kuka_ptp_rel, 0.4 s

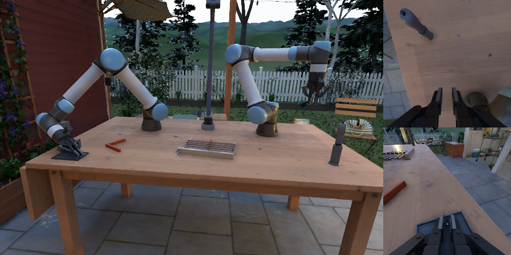R joints -53 40 94 92 46 38, 611 -648 26, 28 80 -52, 94 -33 0, 11. L joints -54 -28 119 91 90 -61, 338 573 290, -1 0 -100, -13 -99 0, 18. Camera 1563 51 470, -95 -11 -28, -11 99 1

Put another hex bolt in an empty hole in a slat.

R: PTP_REL {A1 0.06, A2 -0.09, A3 0.18, A4 0.50, A5 0.15, A6 0.26}
R: GRIP(5.6)
